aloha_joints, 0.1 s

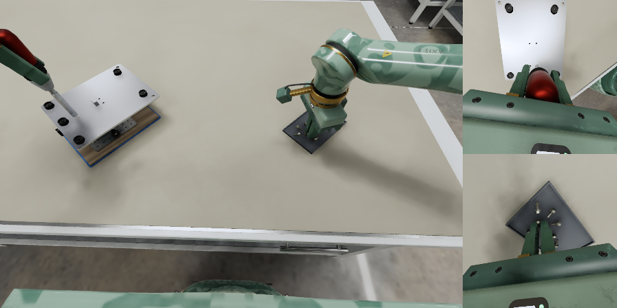R joints 101 38 -101 101 -129 97 -68, 528 -190 17, 2 -9 -100, 97 23 0, 6. L joints 112 74 -81 107 136 -108 15, 509 355 204, 16 -22 -96, -81 -58 0, 36. Torso joints 199. Base. Camera 198 2 455, 51 1 -86, 3 -100 0
[1.948, 1.284, -1.420, 1.862, 2.376, -1.879, 0.253, 0.33, 1.763, 0.663, -1.769, 1.765, -2.246, 1.699, -1.188, 0.05, 0.199, 0.000, 0.000, 0.000]

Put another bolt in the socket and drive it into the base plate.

[1.950, 1.284, -1.420, 1.862, 2.379, -1.882, 0.256, 0.00, 1.762, 0.663, -1.769, 1.765, -2.246, 1.699, -1.187, 0.00, 0.199, 0.000, 0.000, 0.000]
